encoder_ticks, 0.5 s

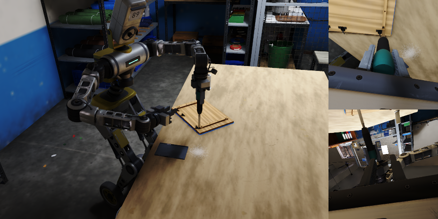R joints 74 60 -86 89 -12 60 -96, 465 -143 198, 0 99 -14, -100 0 0, 30. L joints 98 9 -87 63 95 -98 -69, 524 25 192, 0 0 -100, 83 -56 0, 36. Torso joints 328. Base. Camera 1148 -1082 888, -53 68 -51, 80 59 -4
2896,2735,1069,3064,1917,2731,953,30,3158,2146,1063,2767,3125,938,1259,36,328,0,0,2048

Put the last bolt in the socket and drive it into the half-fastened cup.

2895,2736,1070,3065,1917,2730,952,30,3159,2145,1064,2771,3125,938,1264,26,328,0,0,2048
